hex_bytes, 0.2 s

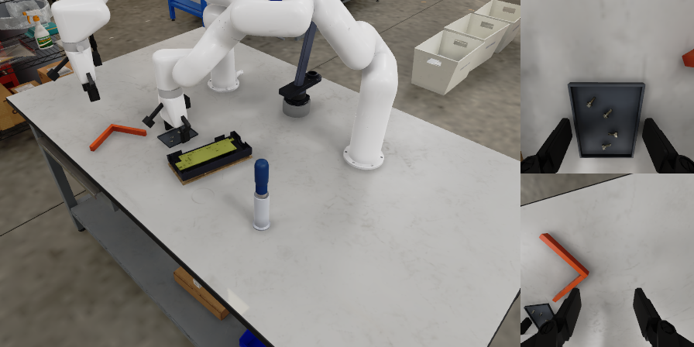R -557 683 1192, 0 100 0, -54 0 84, 69. L -277 800 1121, 0 100 0, -66 0 75, 89. Camera 818, 0 66 75, 100 0 0

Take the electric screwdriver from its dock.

80080080080080080038A800800800800800800000
